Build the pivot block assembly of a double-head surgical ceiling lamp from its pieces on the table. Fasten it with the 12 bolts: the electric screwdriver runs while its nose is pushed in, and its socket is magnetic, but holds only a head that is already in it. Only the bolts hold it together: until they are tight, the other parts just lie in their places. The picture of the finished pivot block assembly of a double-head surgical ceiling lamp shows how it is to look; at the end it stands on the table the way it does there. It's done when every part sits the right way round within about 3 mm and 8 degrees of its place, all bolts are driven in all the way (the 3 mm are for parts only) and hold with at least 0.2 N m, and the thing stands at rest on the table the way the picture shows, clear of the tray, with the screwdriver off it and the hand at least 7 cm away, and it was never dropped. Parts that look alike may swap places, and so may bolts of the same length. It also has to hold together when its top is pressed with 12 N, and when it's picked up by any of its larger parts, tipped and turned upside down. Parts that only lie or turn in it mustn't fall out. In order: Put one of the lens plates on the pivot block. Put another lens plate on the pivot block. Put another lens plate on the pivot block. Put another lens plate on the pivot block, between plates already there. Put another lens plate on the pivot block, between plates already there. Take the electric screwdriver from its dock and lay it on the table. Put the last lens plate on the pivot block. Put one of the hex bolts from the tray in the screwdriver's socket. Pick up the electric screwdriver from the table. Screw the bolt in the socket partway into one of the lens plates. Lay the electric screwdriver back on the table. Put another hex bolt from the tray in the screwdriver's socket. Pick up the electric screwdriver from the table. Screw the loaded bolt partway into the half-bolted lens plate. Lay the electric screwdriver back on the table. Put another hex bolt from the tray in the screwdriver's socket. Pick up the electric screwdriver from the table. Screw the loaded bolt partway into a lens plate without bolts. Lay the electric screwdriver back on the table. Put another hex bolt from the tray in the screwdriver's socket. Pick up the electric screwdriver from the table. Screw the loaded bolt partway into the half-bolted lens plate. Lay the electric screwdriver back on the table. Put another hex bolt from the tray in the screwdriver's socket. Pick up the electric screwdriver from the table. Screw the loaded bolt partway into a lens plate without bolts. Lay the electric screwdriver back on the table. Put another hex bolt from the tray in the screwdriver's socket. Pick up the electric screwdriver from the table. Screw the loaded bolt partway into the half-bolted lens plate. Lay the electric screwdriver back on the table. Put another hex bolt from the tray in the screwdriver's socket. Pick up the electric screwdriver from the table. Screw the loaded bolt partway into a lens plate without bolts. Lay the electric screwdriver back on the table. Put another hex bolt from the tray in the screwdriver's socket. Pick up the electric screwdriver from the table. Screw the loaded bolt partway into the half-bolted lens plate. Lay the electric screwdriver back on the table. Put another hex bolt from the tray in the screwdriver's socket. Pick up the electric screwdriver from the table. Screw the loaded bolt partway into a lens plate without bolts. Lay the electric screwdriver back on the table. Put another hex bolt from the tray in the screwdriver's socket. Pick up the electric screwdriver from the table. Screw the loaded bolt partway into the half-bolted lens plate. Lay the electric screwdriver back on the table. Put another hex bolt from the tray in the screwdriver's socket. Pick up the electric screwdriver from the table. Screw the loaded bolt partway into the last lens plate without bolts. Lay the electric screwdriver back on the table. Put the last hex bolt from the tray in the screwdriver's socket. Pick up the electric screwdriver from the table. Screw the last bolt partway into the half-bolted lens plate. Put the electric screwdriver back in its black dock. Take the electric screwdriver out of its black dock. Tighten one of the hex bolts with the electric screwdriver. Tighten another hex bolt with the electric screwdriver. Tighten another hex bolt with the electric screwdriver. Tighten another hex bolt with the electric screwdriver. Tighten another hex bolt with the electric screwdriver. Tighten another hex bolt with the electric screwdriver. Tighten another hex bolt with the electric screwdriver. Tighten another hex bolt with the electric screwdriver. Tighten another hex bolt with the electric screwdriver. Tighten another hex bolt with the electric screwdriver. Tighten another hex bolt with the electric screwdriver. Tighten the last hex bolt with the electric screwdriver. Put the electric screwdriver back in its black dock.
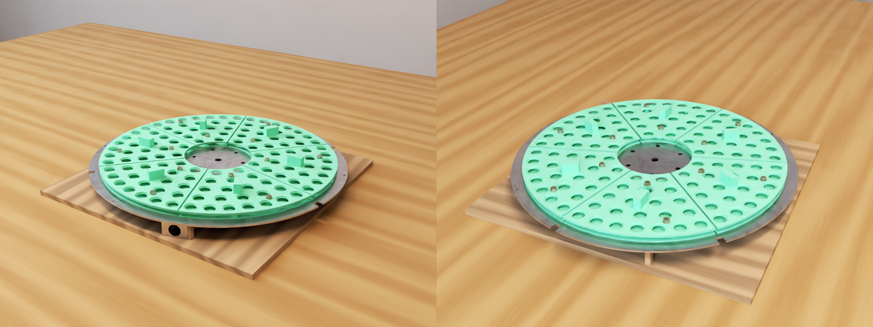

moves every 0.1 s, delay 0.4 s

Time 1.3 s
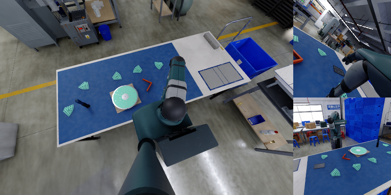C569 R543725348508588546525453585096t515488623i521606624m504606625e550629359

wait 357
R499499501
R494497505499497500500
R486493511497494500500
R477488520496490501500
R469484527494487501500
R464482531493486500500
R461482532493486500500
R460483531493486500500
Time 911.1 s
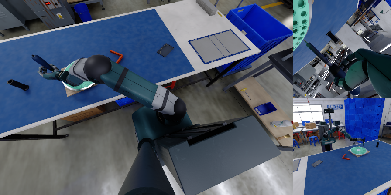C569 R341629356445499584416501445024t515529623i520568625m504569624e459570304

Rt502524491
hold
hold
hold
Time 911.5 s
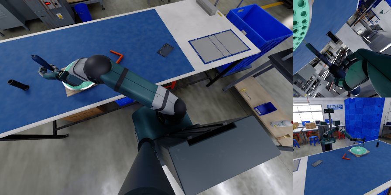C569 R341629356445499584416501445024t515529623i520568625m505569624e459570304

hold
hold
hold
hold
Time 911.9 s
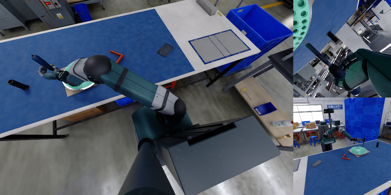C569 R341629356445499584416501445024t515529623i520568625m505569624e459570304

hold
hold
hold
Rt503524491i500482495
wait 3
R501499500500500501500i499482494
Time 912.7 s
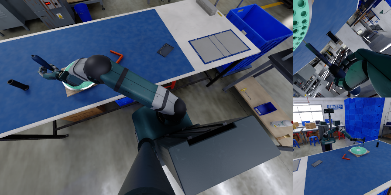C569 R341629356445499584416501445024t515529623i520568625m505569624e459570304

R501500500501500502500
R501502500501500502500
R500503500501500502500
R500502499502500502500
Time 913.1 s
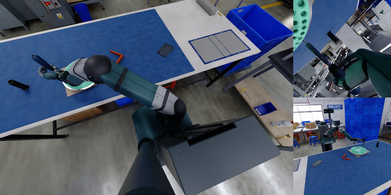C569 R341628356445499584416501445024t516529623i521568625m505569624e459570304

R501502499502500502500
R501502499501500502500
R501502500501500503500
R500502500502500503500
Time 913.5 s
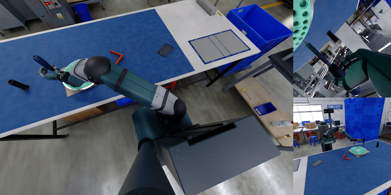C569 R341629356445496584416499445024t516529623i521568625m505569624e458571304

R500502500502500502500
R500502500
R501503500501500501500
R501503500
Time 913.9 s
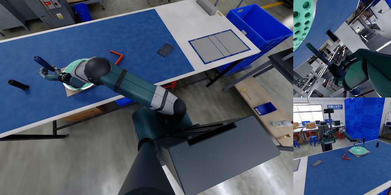C569 R341630356445493583416497445024t516529623i521568625m505569624e458573304

hold
hold
R500499500
hold
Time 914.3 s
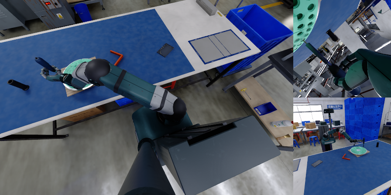C569 R341632356446490583416497445024t516529623i521568625m505569624e457575305

hold
hold
hold
hold
hold
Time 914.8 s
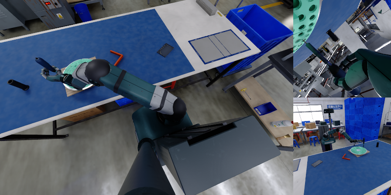C569 R341632356446490583416497445024t516529623i521568625m505569624e457576305

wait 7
Rt503524491
hold
R501499500
R502499499
R503499499t501524491m500493498
hold
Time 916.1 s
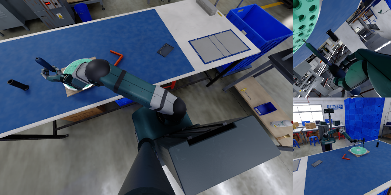C569 R341632356446490583416497445024t516529623i521568625m505569624e457576305

hold
R500499500
hold
hold
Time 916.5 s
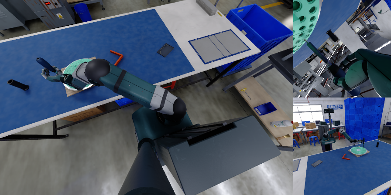C569 R341632355446490583416497445024t517529623i521568625m505569624e457575305

hold
hold
hold
hold
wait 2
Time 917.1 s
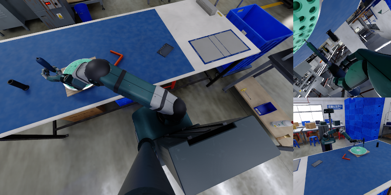C569 R341632355446490583416497445024t517529623i521568625m505569624e457575305

hold
hold
hold
hold
Rt501524491
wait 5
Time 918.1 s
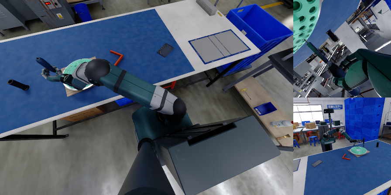C569 R341632355446490583416497445024t517529623i521568625m505569624e457575305

hold
hold
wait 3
R501499501
R503498502t501524491
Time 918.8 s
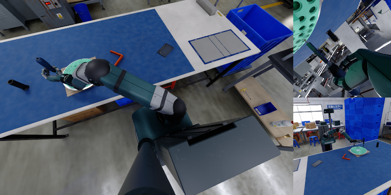C569 R341632355446490583416497445024t516529623i521568625m505569624e457575305

R504498502
hold
R501498501500500500500
hold
hold
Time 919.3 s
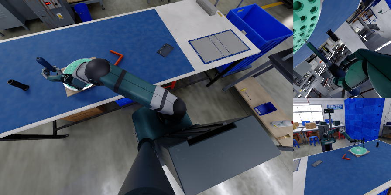C569 R342632356446490584416497445024t516529623i521568625m505569624e457575305

hold
hold
hold
hold
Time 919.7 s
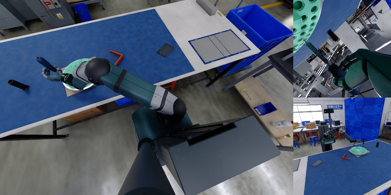C569 R342632356446490584416497446024t516529623i521568625m505569625e457574305

hold
hold
hold
hold
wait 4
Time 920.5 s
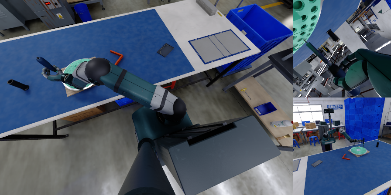C569 R342632356446490584416497446024t516529623i521568625m505569625e457574305

hold
hold
hold
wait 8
Rm500492497
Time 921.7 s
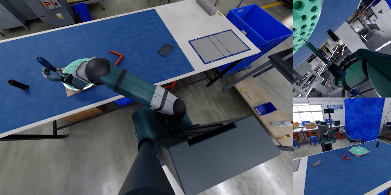C569 R342632356446490584416497446024t516529623i521568625m505569625e457574305

hold
hold
hold
hold
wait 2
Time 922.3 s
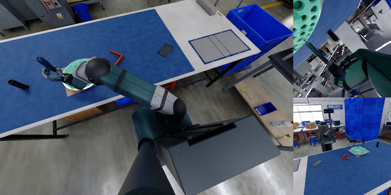C569 R342632356446490584416497446024t516529623i521568625m505569624e457574305

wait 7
R499499499
hold
R499500499
hold
hold
hold
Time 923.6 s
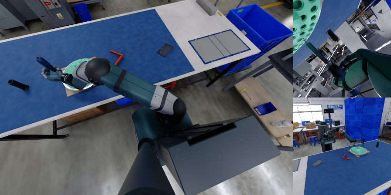C569 R342632356446490584416497445024t516529623i521568625m505569624e457575305

hold
hold
hold
hold
Ri499481494
hold
hold
hold
hold
R501499500
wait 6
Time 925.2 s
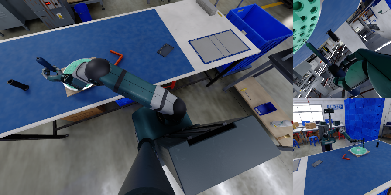C569 R342632356446490584416497445024t516529623i521568625m505569624e457575305

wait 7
R500501500
R500502500
R501502500
hold
hold
R500499500
hold
hold
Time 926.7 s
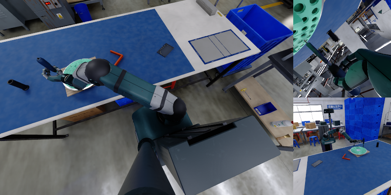C569 R342633356446490584416497445024t516529623i521568625m505569624e457575305

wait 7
R500502500
R500505500
R501505500
R501501500t501524492
hold
hold
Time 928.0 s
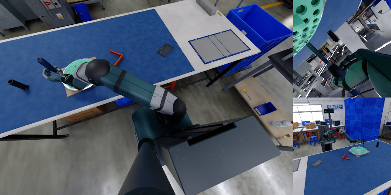C569 R342634356446490584416497445024t516529623i521568625m505569624e457576305

hold
Rt501524491m500493498
hold
hold
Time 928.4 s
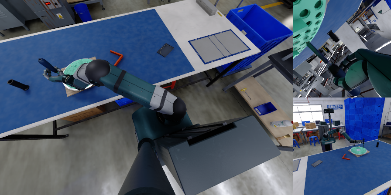C569 R342635356446490584416497445024t516529624i521568625m505569624e456577305

hold
hold
hold
hold
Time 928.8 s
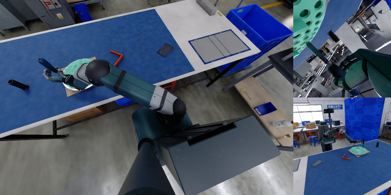C569 R342635356446490584416497445024t516529624i521568625m504569625e456577305

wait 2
R500502500
R500506500
R500507500
hold
Rm501492497
hold
Rt503524491
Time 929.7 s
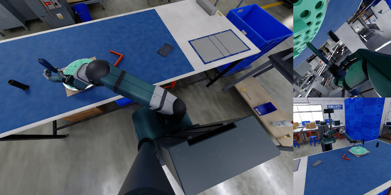C569 R342635356446490584416497445024t515529623i521568625m504569625e456577305

hold
hold
hold
hold
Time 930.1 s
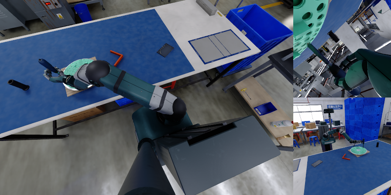C569 R342636356446490583416497445024t515529623i521568625m505569625e456578305

hold
hold
hold
Rt503524491m500492497
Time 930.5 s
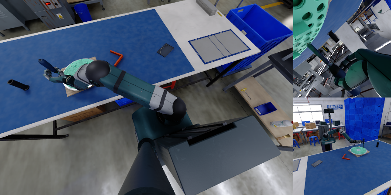C569 R342636356446490583416497445024t515529623i521568625m505569625e456578305

hold
hold
Rt504524491
hold
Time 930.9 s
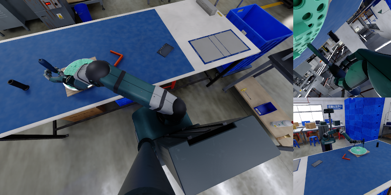C569 R342636356446490583416497445024t515529623i521568625m505569625e456578305

hold
hold
hold
hold
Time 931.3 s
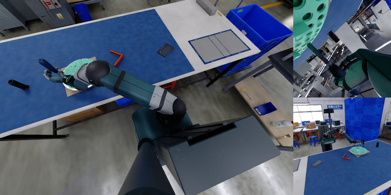C569 R342636356446490583416497445024t515529623i521568625m504569625e456578305

hold
hold
hold
R500501500
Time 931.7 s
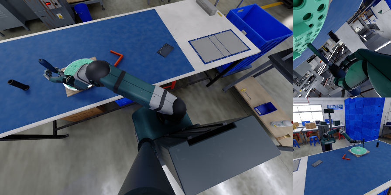C569 R342636356446490583416497445024t515529623i521568625m504569625e456578305

R500496500
R501490500e499488500
R501487500
R500488500
hold
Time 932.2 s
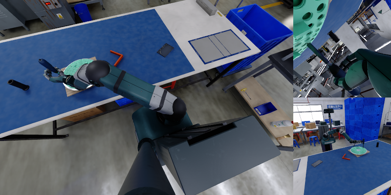C569 R342635356446490583416497445024t515529623i521568625m504569625e456578305

Rt501524491
hold
hold
hold
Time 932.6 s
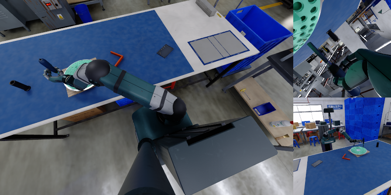C569 R342635356446491584416497445024t517529624i521568625m505568624e456576305

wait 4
Rm500493498
hold
hold
hold
Rt500524491
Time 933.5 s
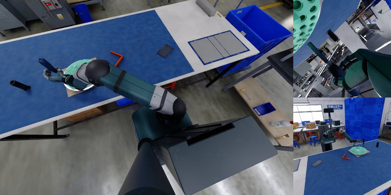C569 R342634356446490583416497445024t517529624i521568625m505568624e456576305

hold
hold
hold
hold
hold
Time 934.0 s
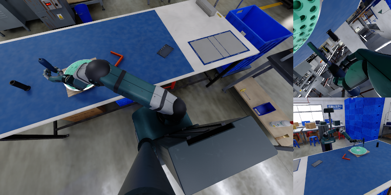C569 R342634356446490583416497445024t517529624i521568625m505568625e456576305

hold
hold
hold
hold
hold
hold
hold
hold
hold
hold
Rt502524491
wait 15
R501498500
R501491500
R500483500
R501476500
R503475502499500500500
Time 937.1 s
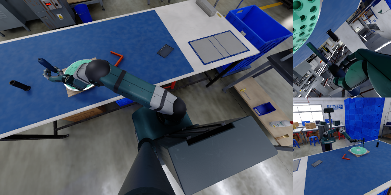C569 R342634356446490583416497445024t516529623i521568625m505569625e456576305

R513482507495501499500
R523492513490502498500
R531498517487504497500
R535501520486505497500
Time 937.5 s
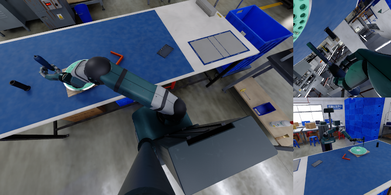C569 R342627356446491584416497445024t516529623i521568625m505569625e458573304

R536503520486505497500
R535504520485506497500
R535505520485506497500
R536505520485507498500
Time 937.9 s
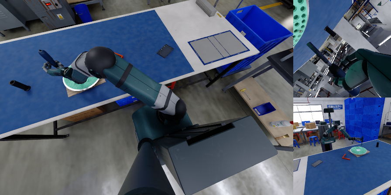C569 R352625361449505586414492449024t516529623i521568625m505569625e464563305

R537504519484508498500
R537504517483508498500
R537504516483509498500t501524491
R537504515483509499500
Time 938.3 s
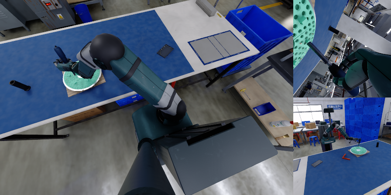C569 R367628369457525587410486459024t516529623i521568625m505569625e472554307

R536503515483510499500
R535503515483510499500m500492497
R535503514483511499500
R535503513483512499500
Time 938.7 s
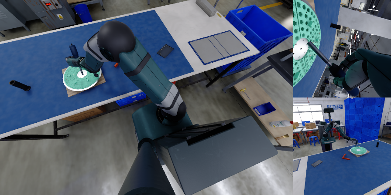C569 R383631375468547582406480474024t516529623i521568625m505569625e480547308

R537504512483512500500
R537504511483513500500
R537505510483513500500
R536504509483514500500
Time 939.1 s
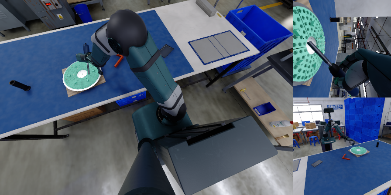C569 R398633380480566572403476494024t516529623i521568625m505569625e488542308

R536505508483515500500
R537505507484515500500
R538505506485515501500
R538506504485516501500
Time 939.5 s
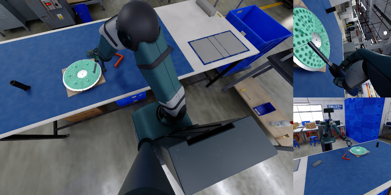C569 R413636383491582556404477519024t516529623i521568625m505569625e495538308

R538505504486516501500
R540506503487516500500
R542506501489515501500
R544507498490515501500
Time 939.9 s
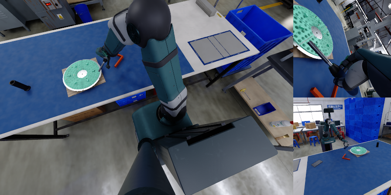C569 R429640384500593536412483544024t516529623i521568625m505569625e501535308

R544508497491514500500
R544510498492513500500
R537513499494512500500
R529517499495509500500
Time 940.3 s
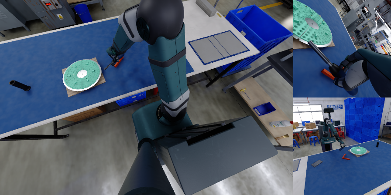C569 R445643383504598518424492565024t515529623i521568625m505569625e507533307

R520522499497506500500
R512524500499503500500t503524492
R506521501
R502515500
